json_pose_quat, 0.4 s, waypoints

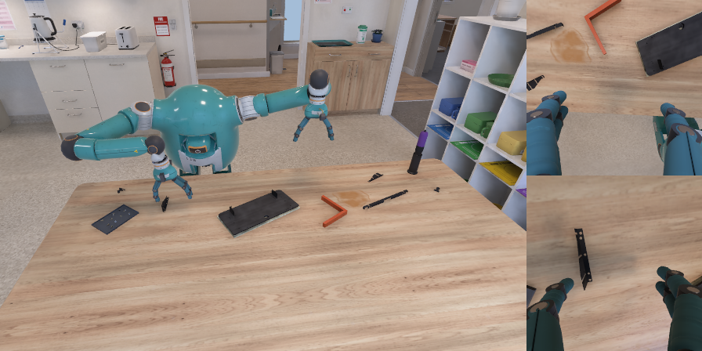R 407 -102 822, 1 13 -99, 8 99 13, 117, tips 0 -67 146, 12 67 147, -12 67 147. L 345 480 1019, 0 0 -100, 0 -100 0, 126, tips 0 75 145, 12 -74 147, -12 -74 147. Base. Camera 1455 122 1586, -83 11 -55, 13 99 0
{"right": {"position": [0.407, -0.102, 0.822], "rotation": [0.003, 0.040, 0.997, 0.066], "gripper": 0.117, "thumb": [0.000, -0.067, 0.146], "index": [0.012, 0.067, 0.147], "middle": [-0.012, 0.067, 0.147]}, "left": {"position": [0.345, 0.480, 1.019], "rotation": [0.001, -1.000, 0.000, 0.000], "gripper": 0.126, "thumb": [0.000, 0.075, 0.145], "index": [0.012, -0.074, 0.147], "middle": [-0.012, -0.074, 0.147]}, "base": [0.000, 0.000, 0.000]}

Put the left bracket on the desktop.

{"right": {"position": [0.406, -0.135, 0.824], "rotation": [0.002, 0.016, 0.999, 0.047], "gripper": 0.058, "thumb": [0.000, -0.033, 0.148], "index": [0.012, 0.041, 0.151], "middle": [-0.012, 0.041, 0.151]}}
